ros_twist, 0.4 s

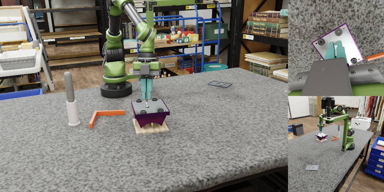R 476 9 139, 18 -10 -98, -49 -87 0, 8. Camera 1345 -289 467, -89 29 -34, 33 94 -4

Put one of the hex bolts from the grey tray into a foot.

twist: {linear: {x: 0.019, y: -0.036, z: -0.012}, angular: {x: -0.06, y: -0.10, z: -0.03}}
gripper: {position: 0.000}
